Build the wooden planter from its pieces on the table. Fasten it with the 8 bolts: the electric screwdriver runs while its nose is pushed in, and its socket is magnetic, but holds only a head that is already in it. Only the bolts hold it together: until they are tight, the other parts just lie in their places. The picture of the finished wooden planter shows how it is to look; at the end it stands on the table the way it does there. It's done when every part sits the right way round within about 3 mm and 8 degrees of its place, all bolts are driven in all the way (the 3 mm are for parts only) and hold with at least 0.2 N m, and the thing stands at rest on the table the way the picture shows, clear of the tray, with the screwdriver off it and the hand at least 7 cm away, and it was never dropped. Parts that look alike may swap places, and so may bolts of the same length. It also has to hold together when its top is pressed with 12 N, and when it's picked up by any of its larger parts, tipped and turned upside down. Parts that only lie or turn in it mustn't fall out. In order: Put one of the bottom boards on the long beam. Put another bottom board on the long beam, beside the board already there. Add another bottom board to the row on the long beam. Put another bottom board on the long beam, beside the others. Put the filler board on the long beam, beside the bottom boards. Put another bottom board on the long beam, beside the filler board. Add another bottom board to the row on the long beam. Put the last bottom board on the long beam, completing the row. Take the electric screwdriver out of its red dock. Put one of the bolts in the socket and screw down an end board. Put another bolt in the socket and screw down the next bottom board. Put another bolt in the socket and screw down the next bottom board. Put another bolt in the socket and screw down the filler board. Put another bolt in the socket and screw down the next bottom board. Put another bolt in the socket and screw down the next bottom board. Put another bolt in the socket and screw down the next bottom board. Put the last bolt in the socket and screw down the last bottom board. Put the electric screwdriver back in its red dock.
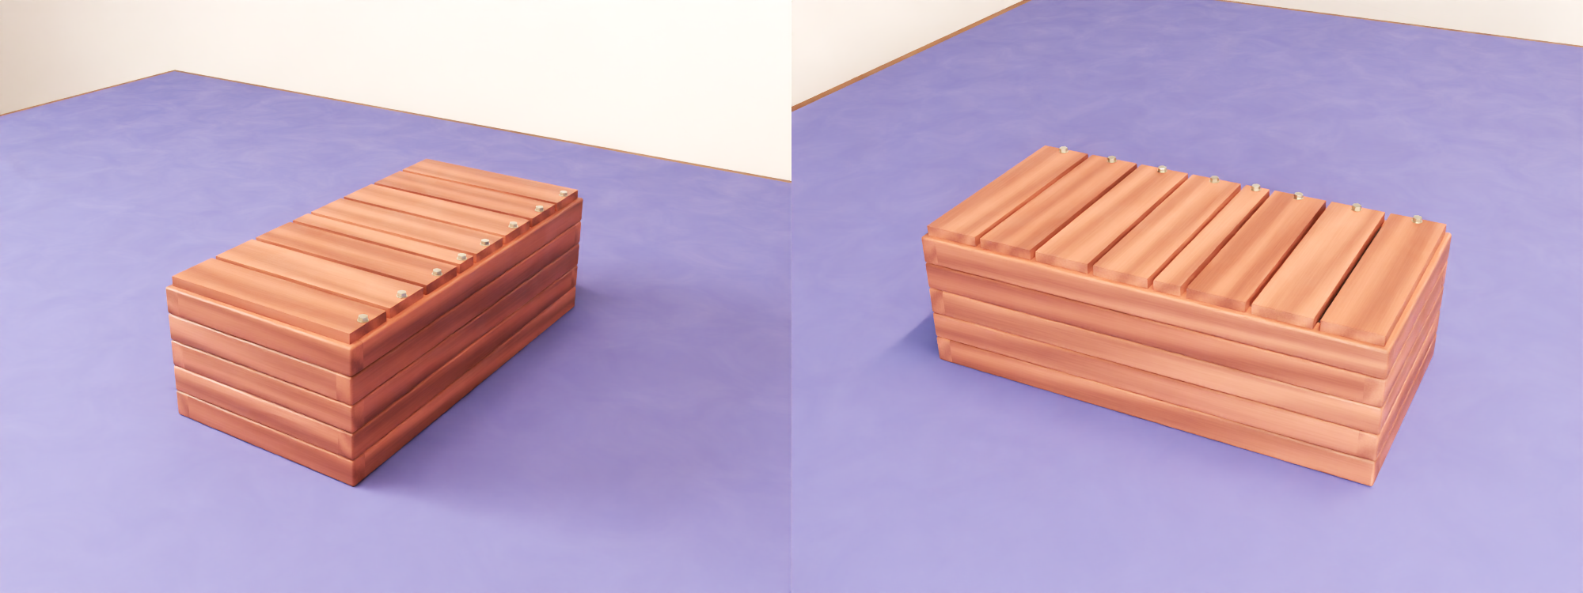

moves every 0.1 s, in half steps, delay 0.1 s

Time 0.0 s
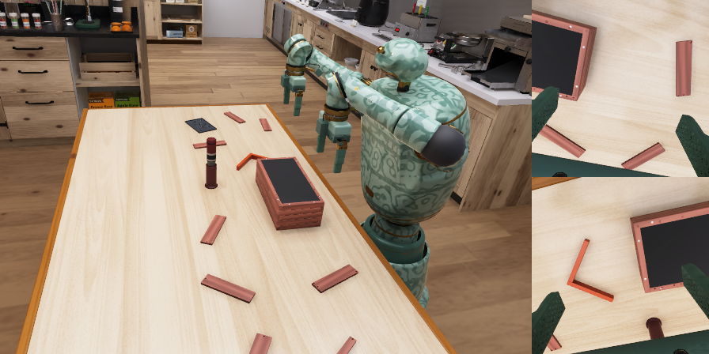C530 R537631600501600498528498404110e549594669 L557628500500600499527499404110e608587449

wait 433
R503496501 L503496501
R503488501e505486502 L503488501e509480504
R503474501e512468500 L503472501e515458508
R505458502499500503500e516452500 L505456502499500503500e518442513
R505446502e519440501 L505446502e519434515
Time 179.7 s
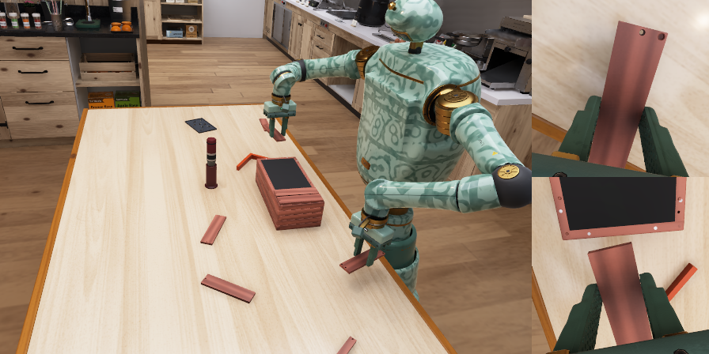C530 R528657595498600499411498454037e546612664 L586686463499600501442499581037e640598428

R544504401497412499500
R545504403497414499500
R545504403499414498500
R545504403500414500500
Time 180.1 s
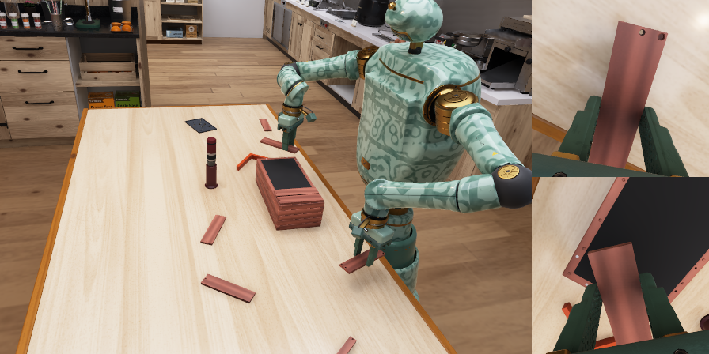C530 R537658574499600498457498410037e536611646 L586686463499600501442499581037e640598428

R545504403498420501500
R546502404497436499500
R542502411499456498500
R532502430499476498500
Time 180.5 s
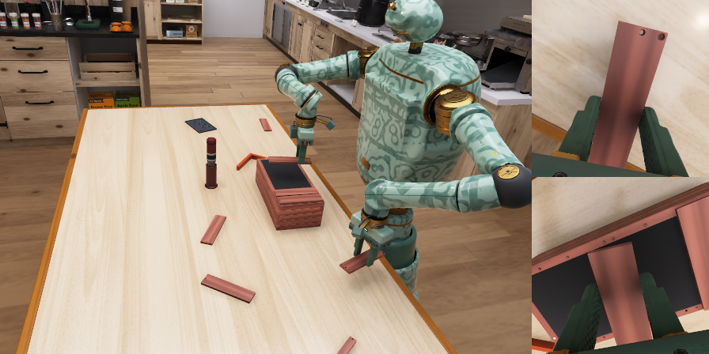C530 R546659554500600498514498401037e532608624 L586686463499600501442499581037e640598428

R523500454497490499500
R511498478
hold
hold
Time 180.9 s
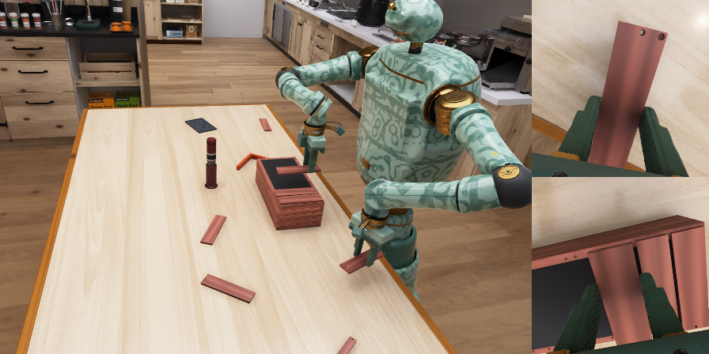C530 R551660543501600498525498403037e532607612 L586686463499600501442499581037e640598428

R500500500
hold
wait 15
R500502500
R497514499498500501500
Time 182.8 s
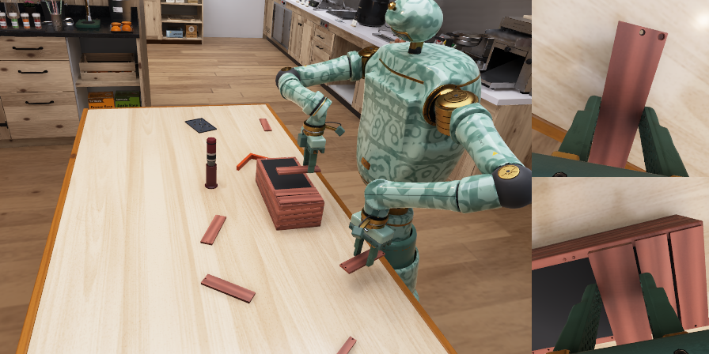C530 R551660543501600498525497403037e532607613 L586686463499600501442499581037e640598428

R493528499495500498500e507530512
R488540500490500499500
R487546498487500498500
R489540497490500499500
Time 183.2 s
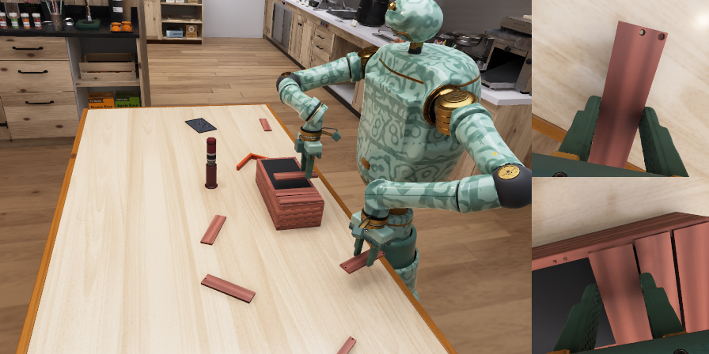C530 R549667542502600493525493403037e533612615 L586686463499600501442499581037e640598428

R492528498495500498500
hold
R500504500498500501500
R501500502498500501500
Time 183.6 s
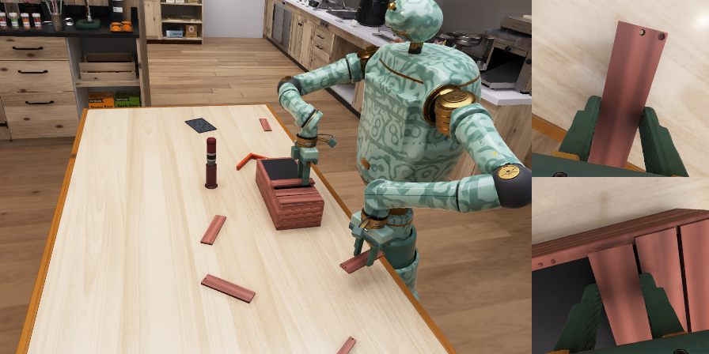C530 R548672542503599489525489404037e535617618 L586686463499600501442499581037e640598428

hold
hold
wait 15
R502504499
R501512497
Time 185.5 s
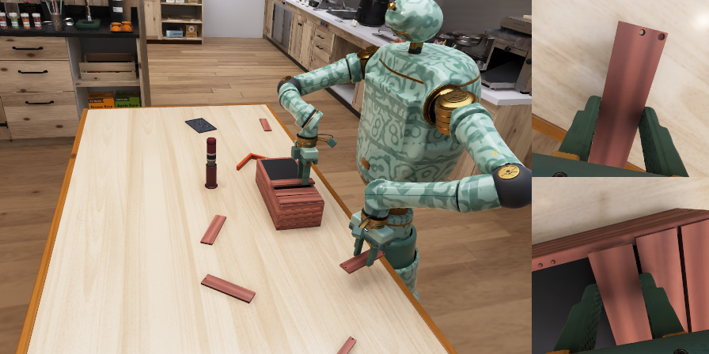C530 R548672542503599489525488404037e535617618 L586686463499600501442499581037e640598428

R501514497499500498500
R500510500
hold
R500502500
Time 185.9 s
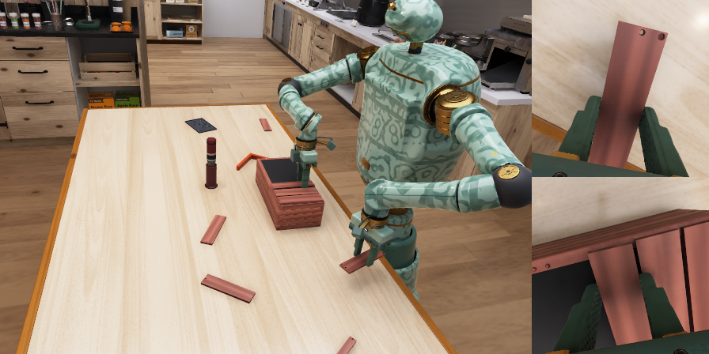C530 R548674542503599488525488404037e535618618 L586686463499600501442499581037e640598428

hold
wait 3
R502500499500500500506
hold
R500500500
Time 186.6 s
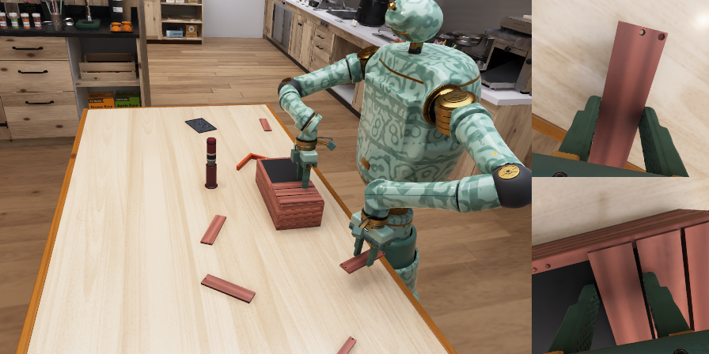C530 R548674542503599489525488404043e535618618 L586686463499600501442499581037e640598428

hold
hold
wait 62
R502490499 L496492505503500501500
R503468496 L486474517511498503500
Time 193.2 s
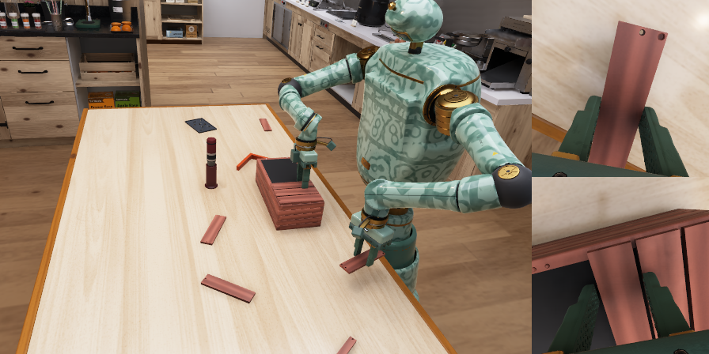C530 R548674542503599489525488404043e535618618 L586686463499600501442498581037e640598428

R505450488486504496504e498496513 L474454532526498506500
R507444476461512487500 L464438547550496512500
R510446467439520476504 L452426558570492516500
R510448460428524469500 L446418564579490519500
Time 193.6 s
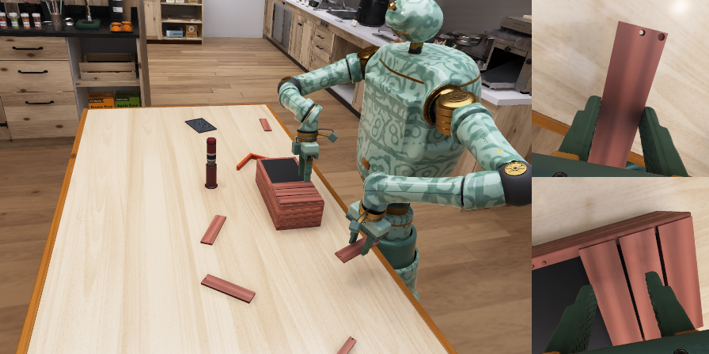C530 R549666539506597476520475405047e535619622 L581678469495598521441480578037e643596428

R511450458423526462505e574606573 L442418566583492519500
R509450459423524460500 L440420565583492519500
R508448459424520457503 L435424565583492519500
R508446459422516454500e606594515 L432426567585494518500
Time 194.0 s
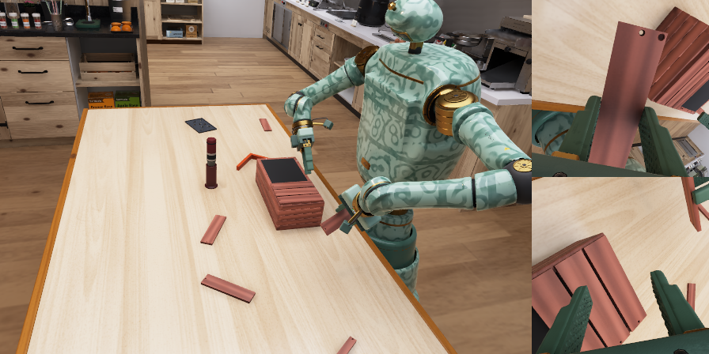C530 R552653528521562424489425435059e553643638 L568659485480564575443431544037e642597428

R508446459424512453500 L432434564581494515500
R508448459429510452500 L433444561577496512500
R507456458443506463500 L441460555563496511500
R508474457468504479500 L454474545541498508500
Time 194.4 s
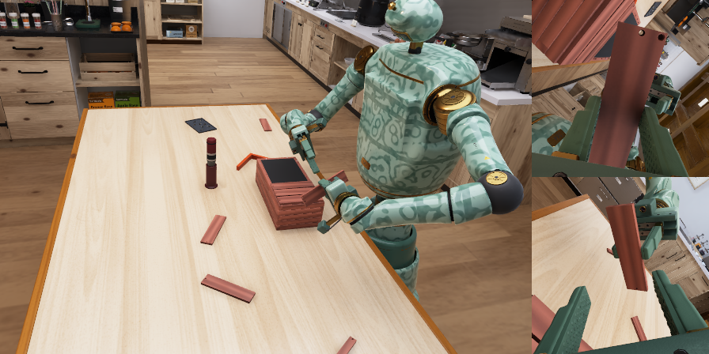C530 R553643521526514405461411476059e569655635 L556648498475518595449414503037e633605430

R509488463 L472486529518498504500
R507496483 L489494513
hold
hold
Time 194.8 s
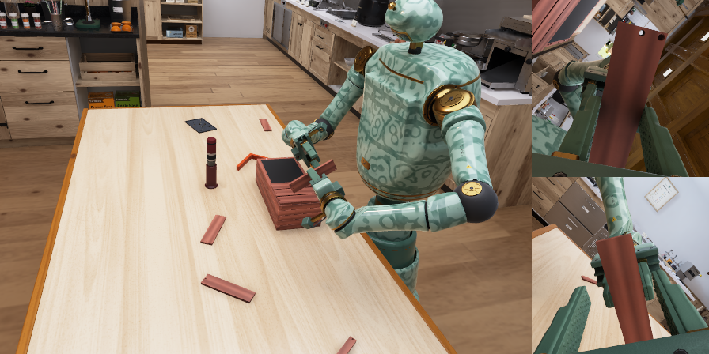C530 R554640513525498403452413489059e574659628 L549644504473500596452413486037e626612432

hold
hold
B503500500
B509500500
B515500500
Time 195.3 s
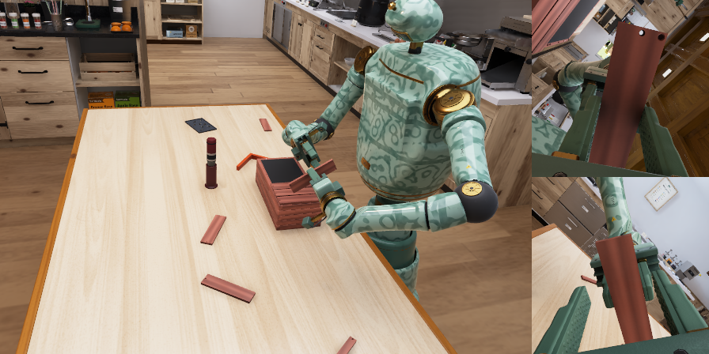C530 R554639514525498403452413489059e573659628 L549644504473500596452413486037e626612432

R497500499 B520500500
B524500500
B525500500
B524501500
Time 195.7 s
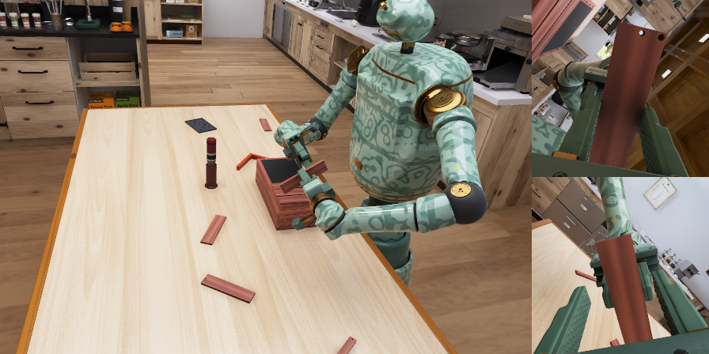C530 R546639511525498403452413489059e566659626 L541644502473500596452413486037e618612430

B522501500
B517500500
B511500500
hold
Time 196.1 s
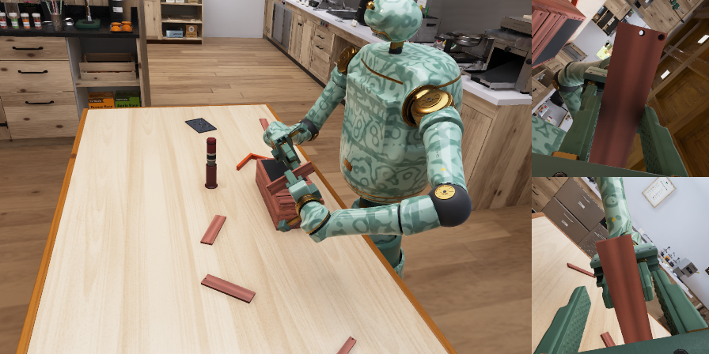C530 R537640509525499403452413489059e557659623 L532644499473499596452413486037e609612428

hold
hold
hold
hold
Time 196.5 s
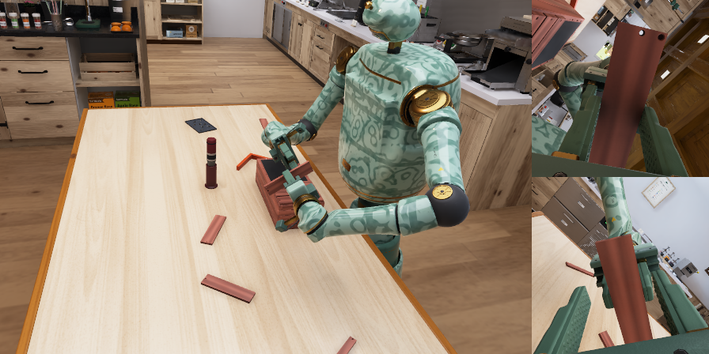C530 R537639508525498403452413489059e556659623 L531644499473500596452413486037e608612427

hold
hold
hold
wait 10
R502498499500500500497
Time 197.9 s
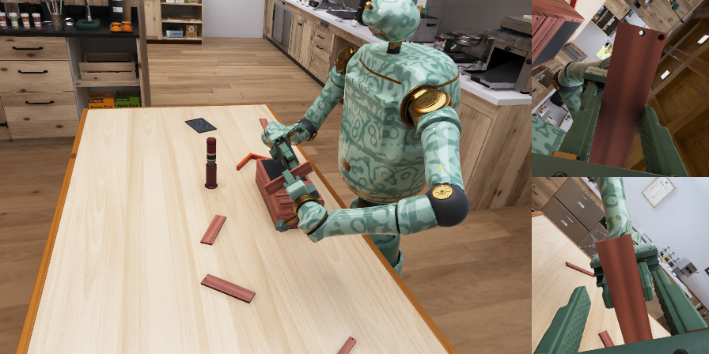C530 R537640508525498403452413489059e556659623 L531644499473500596452413486037e608612427

R506498481
R511498462497502499497
R512498459
R510498467500500500497
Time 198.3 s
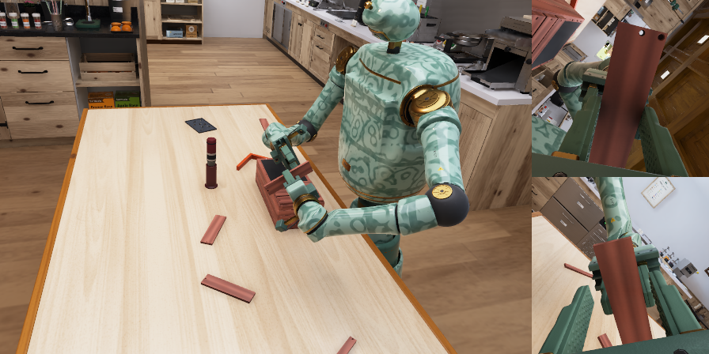C530 R538639504525498403452413490053e556659619 L531644499473500596452413486037e608612427

R507496483
hold
hold
hold
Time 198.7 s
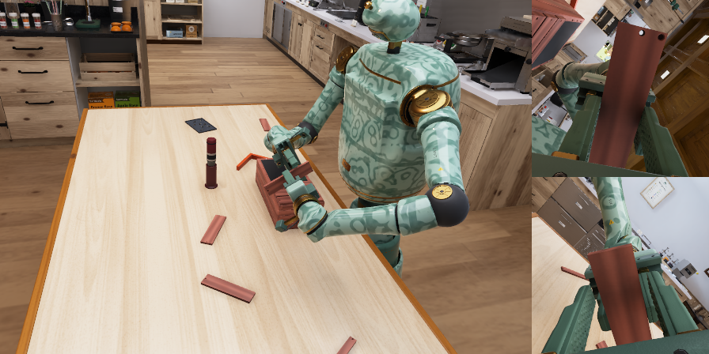C530 R539639500525498403452413490050e556659616 L531644499473500596452413486037e608612427

hold
R500500500500500500497
hold
R501498502500500500497
R501498502
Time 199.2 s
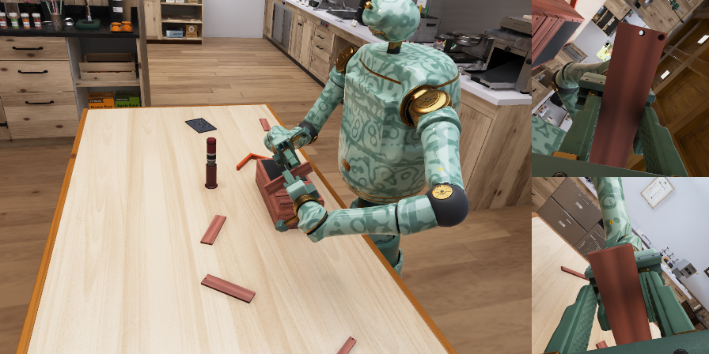C530 R539639500525498403452413490047e556659616 L531644499473500596452413486037e608612427

R500500500500500500497
hold
R500500500500500500497
R501498502
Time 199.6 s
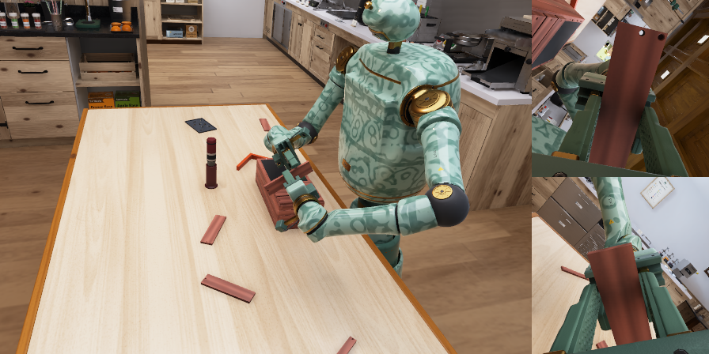C530 R539639500525498403452413490041e556659616 L531644499473500596452413486037e608612427

R501498502500500500497
hold
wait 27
L500500500500500500515
hold
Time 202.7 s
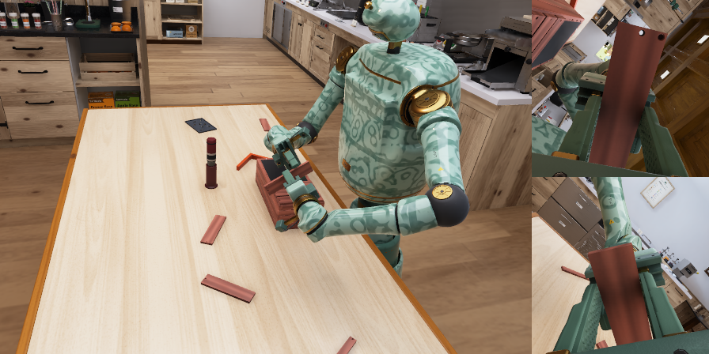C530 R539639500525498403452413490037e556659616 L531644499473499596452413486037e608612427

hold
hold
R502498504 L504498498
R501492522505500504500 L507500480
R501486543515500510500 L513504457
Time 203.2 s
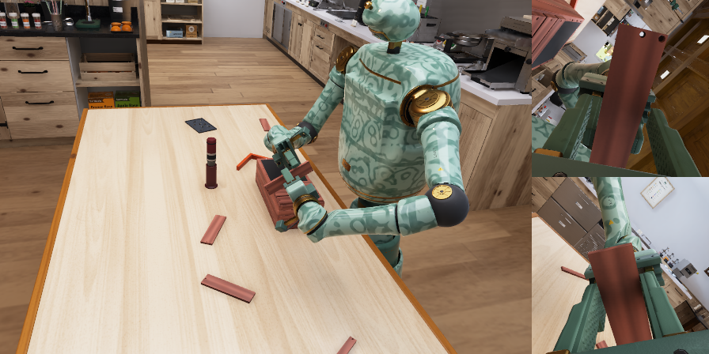C530 R539639501525498403452413489037e555659617 L531644499473499596452413486052e609611427

R506482553537496526500e434460550 L516512434495500498500
R510480556559494541500 L519522417486500496503
R508478557571492548500 L519532405473500492500
R507482562576488547500e367364495 L521542400460500485497
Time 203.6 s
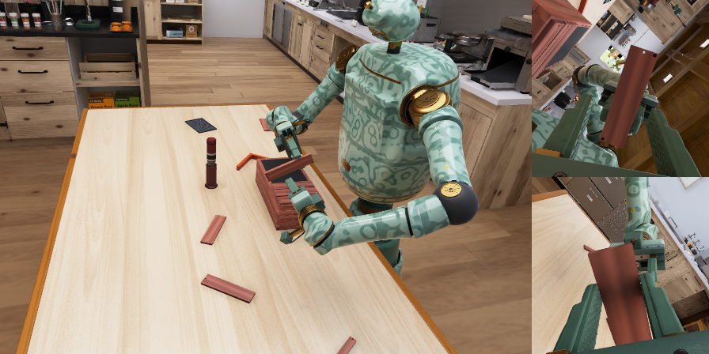C530 R540636510525526407468411467037e543651625 L534647486473504596451414490055e612609426

R509494570578484546500 L520544395452500483500
R509506575579480544500 L519546394450500484497
R508524578579476541500 L521546393449500482500
R509540575578474535500e458376443 L521544393449498482497
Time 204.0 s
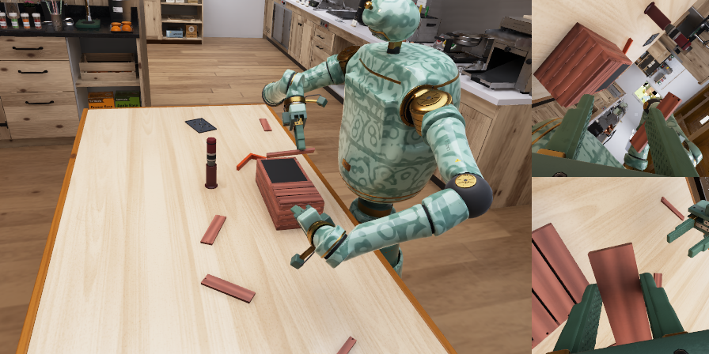C530 R542635527514581444504443418037e516614620 L539657461475541588441422519049e617601424

R507558571569476526500 L522544390447498483500
R508570569555480518500 L523544387447498483500
R511582562531490511500 L523542387447498483500
R512590555512496505500 L522542386445498482500
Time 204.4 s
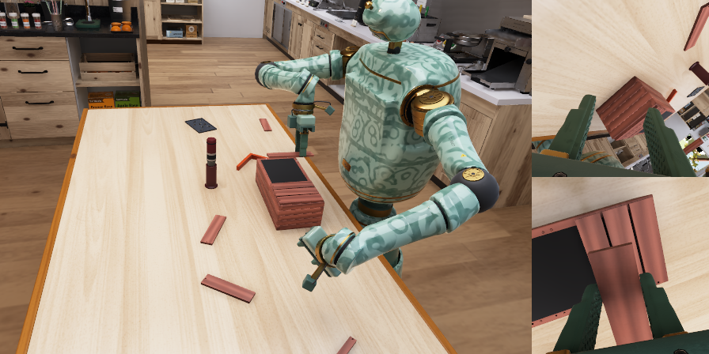C530 R543646540504598483523482404037e513603614 L543666440480569570432439541046e617599423

R512590548e513556545 L522542386445498482500
R511582542 L522540386447496483503
R510568526 L524538385447496486500
R504548511 L522536386447498486497e482496501
